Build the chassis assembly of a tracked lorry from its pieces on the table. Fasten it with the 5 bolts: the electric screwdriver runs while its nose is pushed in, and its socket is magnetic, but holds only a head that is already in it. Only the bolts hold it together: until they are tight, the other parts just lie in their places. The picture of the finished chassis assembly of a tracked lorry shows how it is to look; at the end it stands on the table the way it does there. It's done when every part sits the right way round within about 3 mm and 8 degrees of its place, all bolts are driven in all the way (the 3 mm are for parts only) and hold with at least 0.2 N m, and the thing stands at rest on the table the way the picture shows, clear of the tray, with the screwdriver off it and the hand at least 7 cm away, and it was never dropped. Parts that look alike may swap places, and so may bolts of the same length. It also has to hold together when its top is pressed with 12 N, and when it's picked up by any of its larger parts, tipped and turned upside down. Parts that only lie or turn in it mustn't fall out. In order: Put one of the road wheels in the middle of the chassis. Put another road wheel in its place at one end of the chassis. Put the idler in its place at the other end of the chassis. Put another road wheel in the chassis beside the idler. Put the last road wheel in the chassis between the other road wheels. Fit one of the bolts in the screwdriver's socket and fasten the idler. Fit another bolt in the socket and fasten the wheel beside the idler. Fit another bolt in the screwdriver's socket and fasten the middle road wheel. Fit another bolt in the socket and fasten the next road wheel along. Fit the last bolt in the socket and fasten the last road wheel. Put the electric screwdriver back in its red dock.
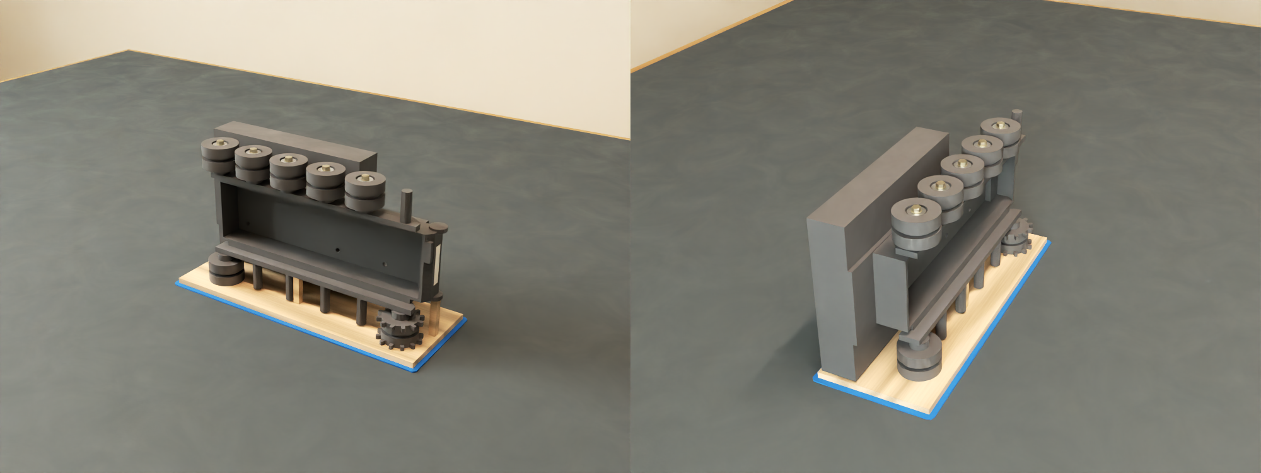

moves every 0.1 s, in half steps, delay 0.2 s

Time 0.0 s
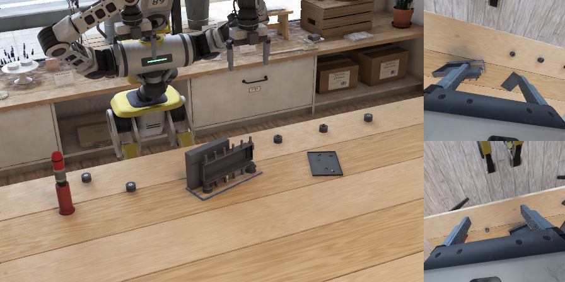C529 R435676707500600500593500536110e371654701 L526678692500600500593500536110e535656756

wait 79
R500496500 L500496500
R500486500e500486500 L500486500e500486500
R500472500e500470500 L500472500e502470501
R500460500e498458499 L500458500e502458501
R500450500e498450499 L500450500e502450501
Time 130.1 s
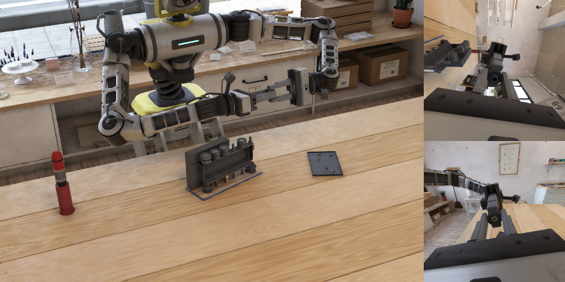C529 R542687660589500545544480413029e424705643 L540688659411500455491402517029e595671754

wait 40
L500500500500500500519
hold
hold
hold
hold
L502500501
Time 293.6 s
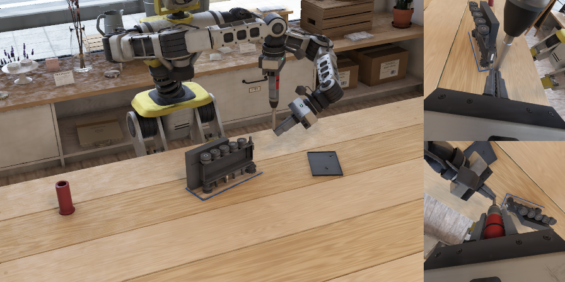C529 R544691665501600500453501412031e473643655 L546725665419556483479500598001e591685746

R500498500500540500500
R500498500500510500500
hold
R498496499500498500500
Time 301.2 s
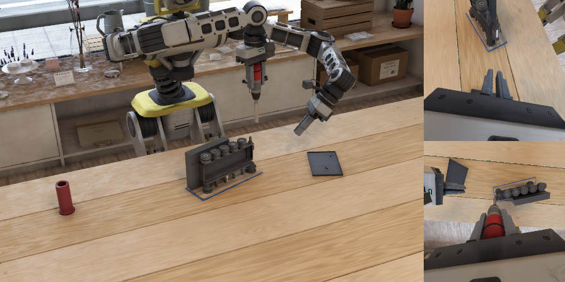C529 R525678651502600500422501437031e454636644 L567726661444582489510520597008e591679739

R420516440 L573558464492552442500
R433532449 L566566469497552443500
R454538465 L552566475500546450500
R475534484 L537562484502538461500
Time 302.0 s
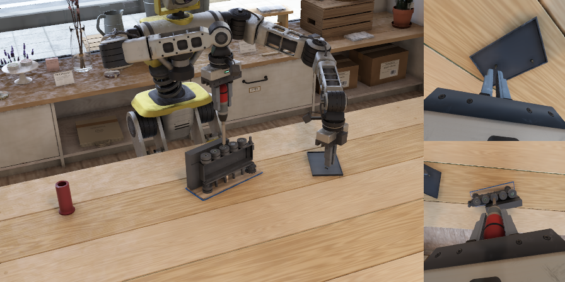C529 R504688636500600500422500437031e433643635 L588748651499600500569500572008e584680722

R502504501
hold
hold
hold
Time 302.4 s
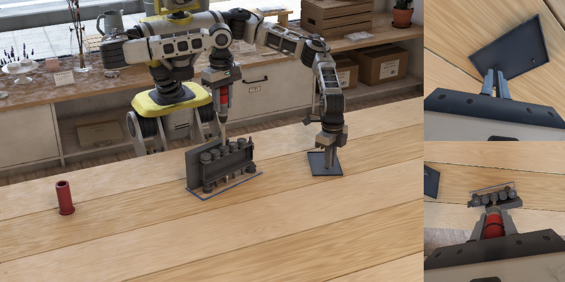C529 R504688636500600500422500437031e433643635 L588749651500600501569500572008e584681722

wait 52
R500502500
hold
R502500501
hold
hold
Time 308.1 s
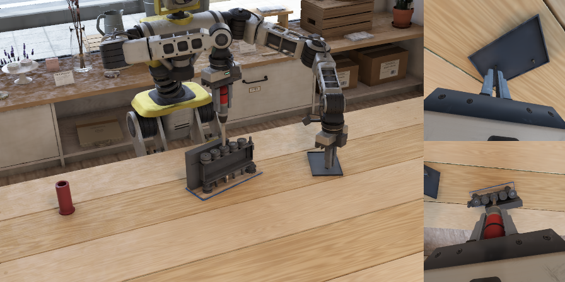C529 R504688636500600500422500437031e433643635 L588749651500600501569500572008e584681722

R502500501
hold
R500500500
hold
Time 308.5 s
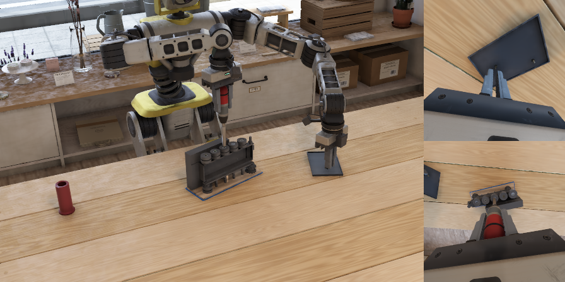C529 R505689636500600500422500437031e433643635 L588749651500600501569500572008e584681722

hold
hold
hold
hold
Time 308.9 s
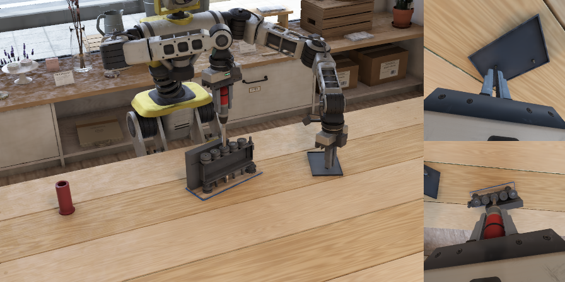C529 R505689636500600500422500437031e433643634 L588749651500600501569500572008e584681722

Re501510498
hold
hold
hold
hold
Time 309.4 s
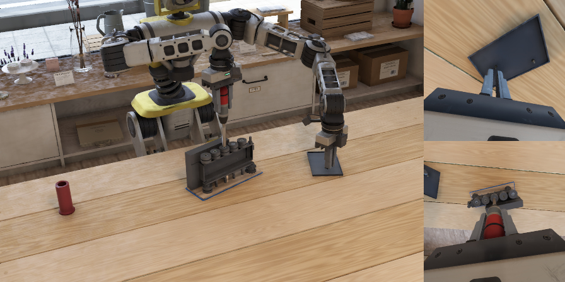C529 R505689636500600500422500437031e433645634 L588749651500600501569500572008e584681722

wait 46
L500502500500496500500
L500506500500490500500
L501510503500486500500
L501514503500486500500
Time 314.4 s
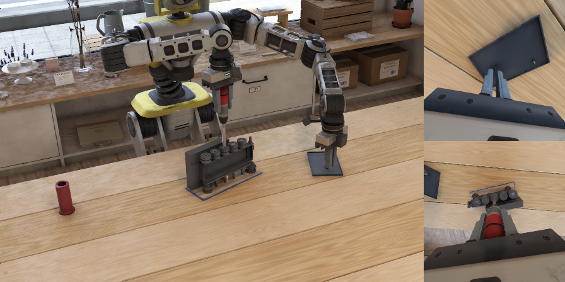C529 R505689636500600500422500437031e433645634 L588749651500600501567500575008e584681722

L502514501
L501510498
L500504500
L500502500
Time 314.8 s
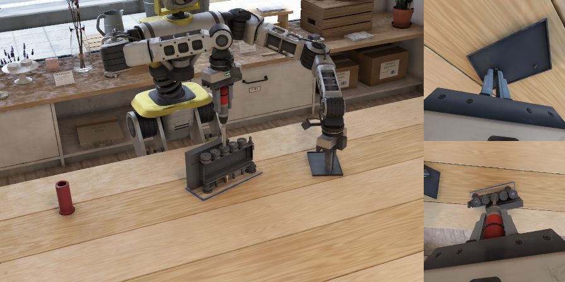C529 R505689636500600500422500437031e433645634 L588752652499600501562500579008e584682722

hold
L502502501500500500497
hold
hold
hold
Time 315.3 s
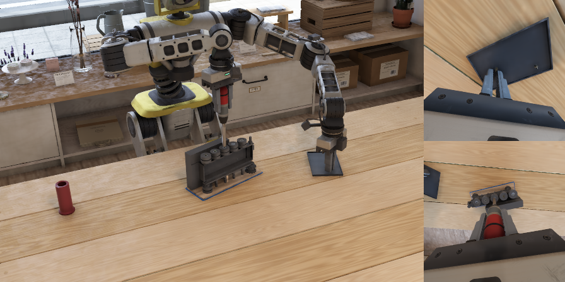C529 R505689636500600500422500437031e433645634 L588752652499600501562500579002e584682722

hold
hold
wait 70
R500500500 L500500500500500500497
R500502500 L499492502500498500500
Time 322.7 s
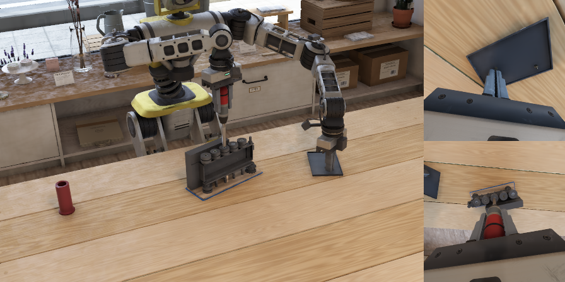C529 R505689636500600500422500437031e433645634 L588752652499600501562500579002e584682722

R499506502 L495482504498496506500
R499510502 L483462508496488517500
R501514503 L469450518496480531500
R502516501 L451446530495470547500
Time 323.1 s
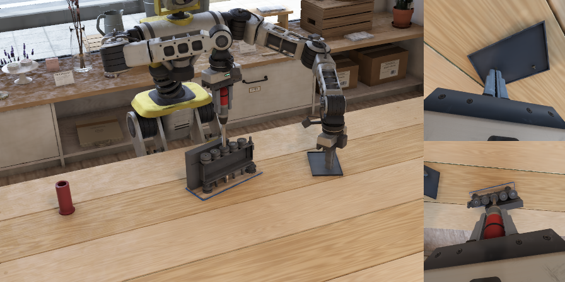C529 R505689636500600500422500437031e433645634 L587750652496600500560502580002e584682723

R502516501 L435450541498464558500
L424456551503464562500
R500514500 L420464553506464564500
L417468553508466565500
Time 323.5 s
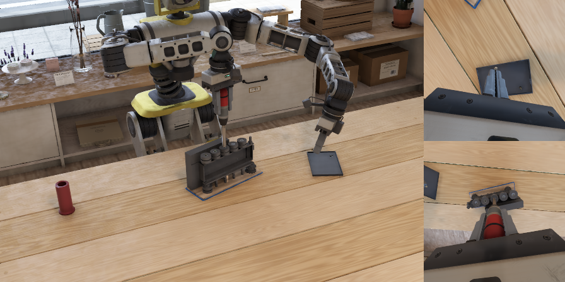C529 R505690637500600499422499438031e433645634 L576738660463593493536521591002e589681733

L417468553512468565500
R500514500 L414470551517472566500
L413472546518476567500
R500516500 L415474535519480565500
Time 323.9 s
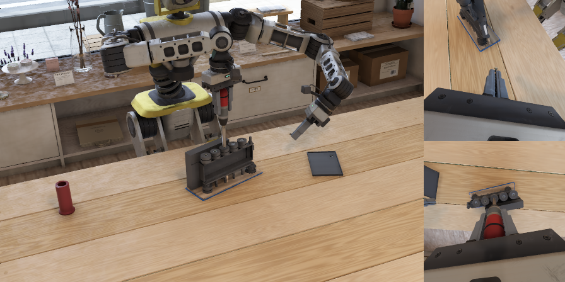C529 R505691636500600499422500438031e433645634 L556730673424564484498521598002e591685752

L424478525519484558500
L444484513515490543500e494516513
L463492505510494528500
L483496501
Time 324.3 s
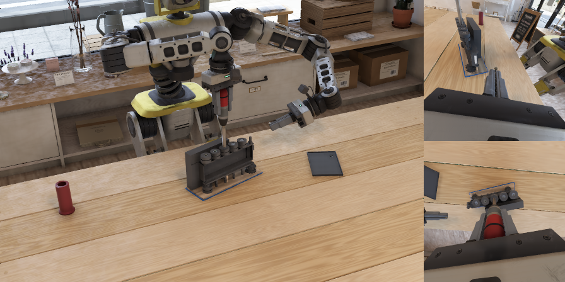C529 R505691636500600499422500437031e433646634 L540725678407531480480503598002e590689759

hold
hold
hold
hold
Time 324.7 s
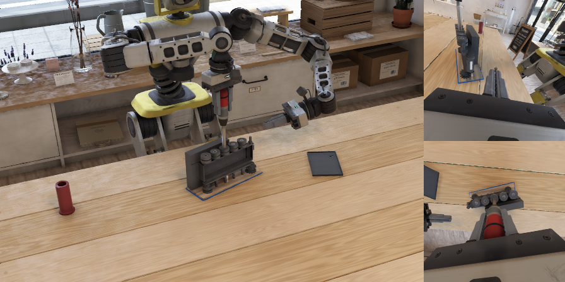C529 R505691636500600499422500437031e433646634 L538725679406526480479500598002e590690759

hold
hold
hold
hold
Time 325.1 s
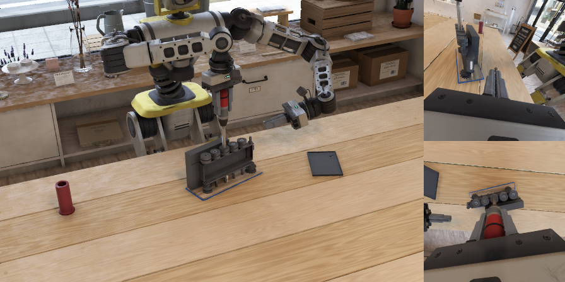C529 R505691636500600500422500437031e433646634 L538725679406526480479500598002e590690759

hold
hold
hold
hold
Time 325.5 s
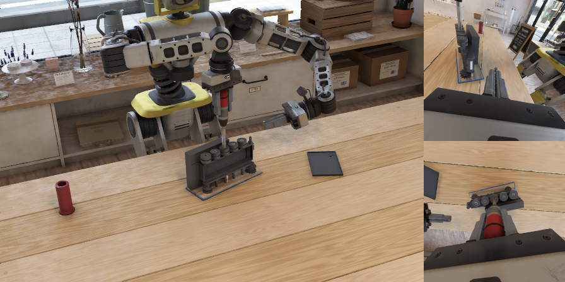C529 R505691636500600500422500437031e433646634 L538725679406526480479500598002e590690759

hold
hold
hold
hold
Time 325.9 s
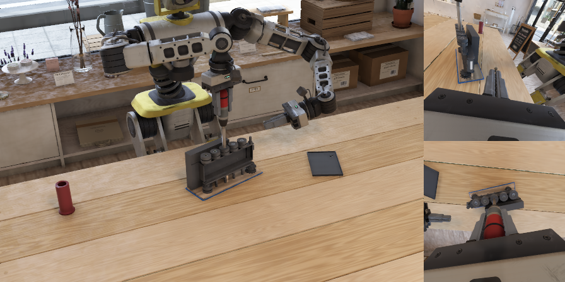C529 R505691636500600500422500437031e433646634 L538725679406526480479500598002e590690759

hold
hold
hold
hold
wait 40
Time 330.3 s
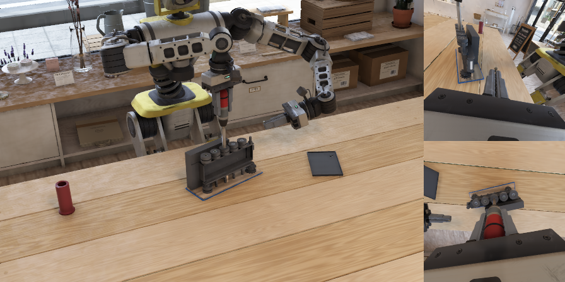C529 R505691636500600500422500437031e433646634 L538725679406526480479500598002e590690759

hold
hold
hold
hold
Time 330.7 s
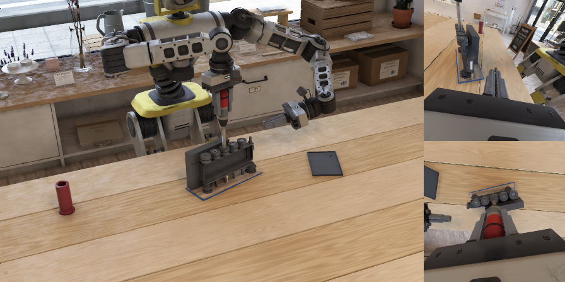C529 R505691636500600500422500437031e433646634 L538725679406526480479500598002e590690759

R500506500
R502502501
R501490503
R503476507502498501500
R512458518503492499500
R523442534501488498500
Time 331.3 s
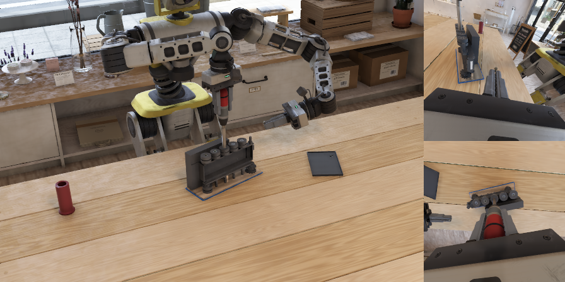C529 R505690636500600500422500437031e434645634 L538725678406526480479500598002e590690759

R539448554498484499500
R554460571498480499500
R561474583500476500500
R563484587501476498500
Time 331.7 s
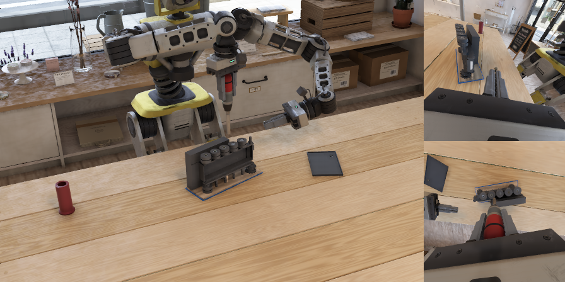C529 R511679645501600500429500430031e443639638 L538725679406526480479500598002e590690759

R565494588501478498500
R563504587501478498500
R561516583499478497500
R556528575499478497500
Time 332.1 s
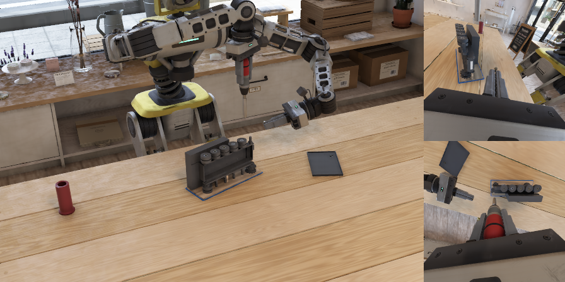C529 R523677661501600501440501420031e454637644 L538725679406526480479500598002e590690759

R541536558501482498500
R525538538501488498500
R511528517
R504516505500498500500
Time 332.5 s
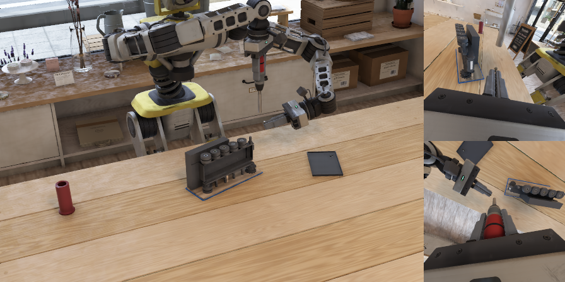C529 R535683678502600501454502411031e468640652 L538725679406526480479500598002e590690759

R500506500
hold
hold
hold
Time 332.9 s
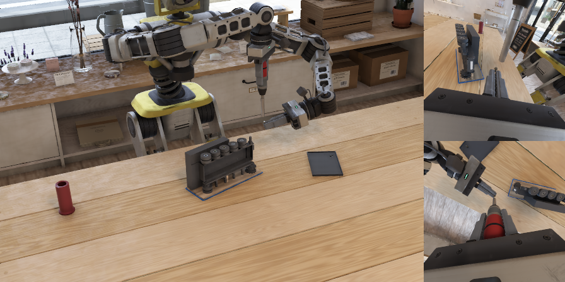C529 R536687680502600501456502410031e469641652 L538725679406526480479500598002e590690759

hold
hold
hold
hold
hold
hold
hold
R500498500
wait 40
R501500498
R502504497
R505510496
R505516496
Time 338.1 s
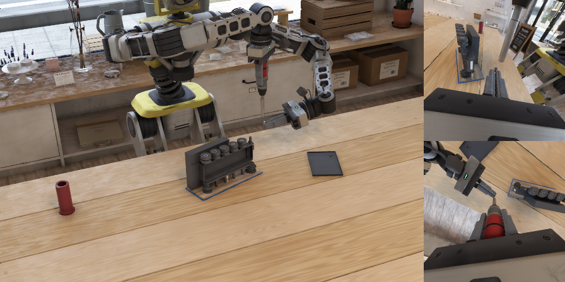C529 R536687679502600501456502410031e469641652 L538725679406526480479500598002e590690759

R505516496
R502514497
R501508498
R500504500
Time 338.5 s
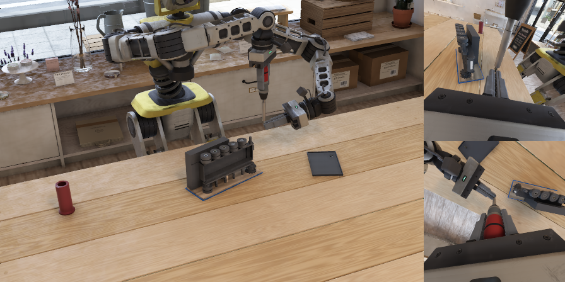C529 R537691678502600501456502410031e469643652 L538725679406526480479500598002e590690759

R500500500500510500500
R500500500500530500500 L500498500
R500500500502554501500
R498500499503576499500
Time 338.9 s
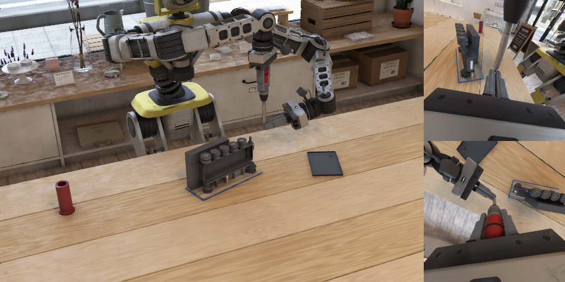C529 R537691678502600501451502413031e469643652 L538725679406526480479500598002e590690759

R498500499503590499500
R498500499503594499500
R498498499504594501500
R498498499504594501500
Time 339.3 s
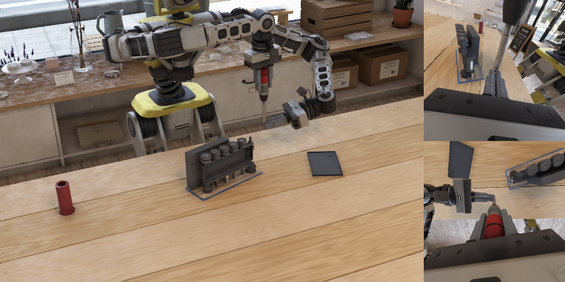C529 R537691678503600502408503462031e468641652 L538725679406526480479500598001e590690759

R498498499503594502500
R500498500503594502500
R500498500503590502500
R498498499503580502500
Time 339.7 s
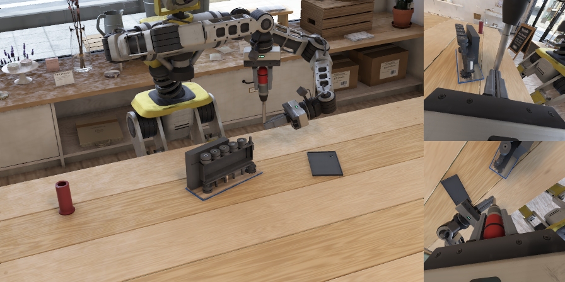C529 R537691678504600503405503530031e467638652 L538725679406526480479500598001e590690759

R498500499503564502500
hold
R500498500500504500500
hold
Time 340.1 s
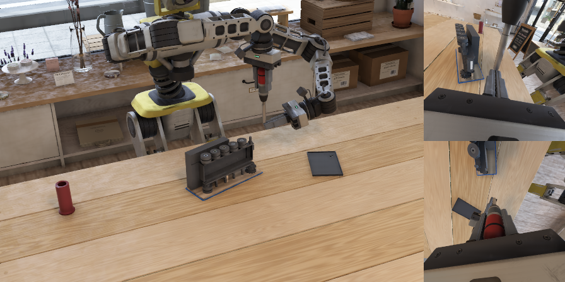C529 R537691678504600503427501569031e467636653 L538725679406526480479500598001e590690759

R500496500
hold
hold
hold
hold
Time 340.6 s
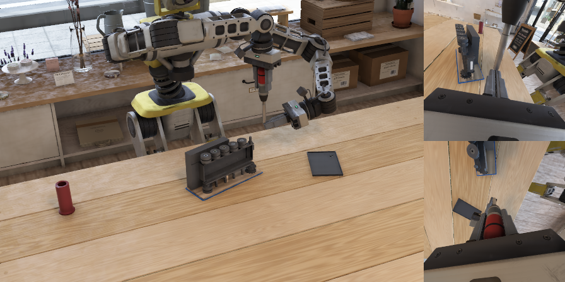C529 R537691678504600503426501567031e467636653 L538725679406526480479500598001e590690759

Re497486505
hold
hold
hold
hold
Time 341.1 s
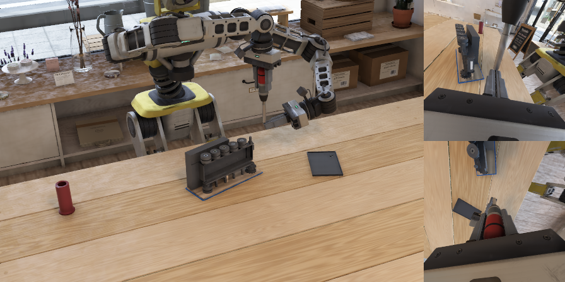C529 R537691678504600503426501567031e466635653 L538725679406526480479500598001e590690759

hold
hold
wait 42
L500500500500500500514
L500500500500500500508
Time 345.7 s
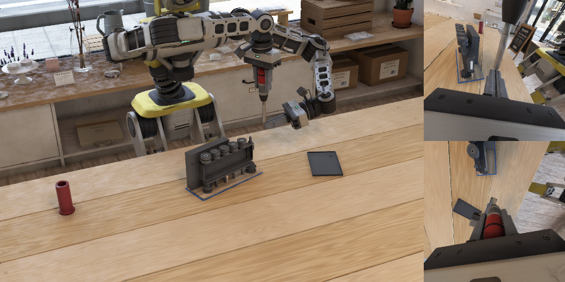C529 R537691678504600503426501567031e466635653 L538725679406526480479500598001e590690759

hold
hold
hold
hold
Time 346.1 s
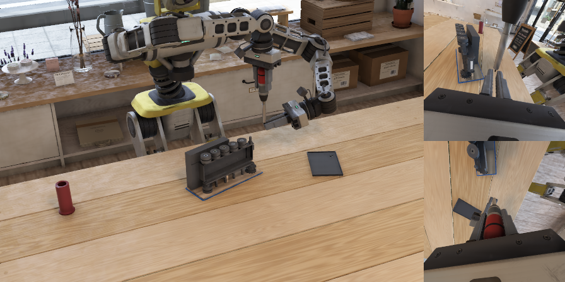C529 R537691678504600503426501567031e466635653 L538725679406526480479500598008e590690759

R500496500
R498488499500498500500 L502500501
R497476498500496500500 L508500503
R488460482500490500500 L524498504502500494500
R476448463499482502500 L542498506505500484500
R460450440497474501500 L560500503510500466500
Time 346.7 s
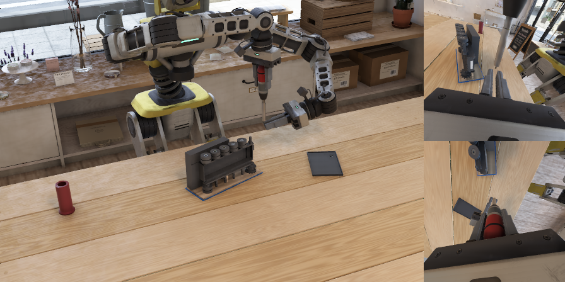C529 R536688677504600503425501566031e465633653 L539725679406527480479500598008e590689759

R447462424497470501500 L573504502514500449500
R438476416497468501500 L578510498517500442500
R437486413498468503500 L581518493519500438500
R439502415498468503500 L583522490517498437500
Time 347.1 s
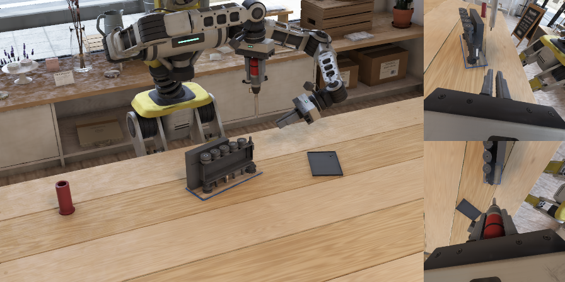C529 R527679664503600502413501550031e453631646 L553725680417553483479498598008e592682759

R444518418498470503500 L584526488515498436500
R453532436499474502500 L583528487515498436500
R470540459499480502500 L583530487515498436500
R485536479497488501500 L581534486515498436500e499486458
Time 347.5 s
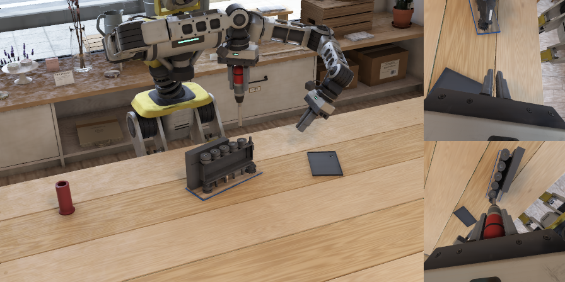C529 R516680648501600501405501531031e444634641 L568730678445583490477496597008e593678755

R495524492 L579536485515496436500
R498514499 L570542488515496436500
R500510500 L560550492513498439500
L542548494510500452500
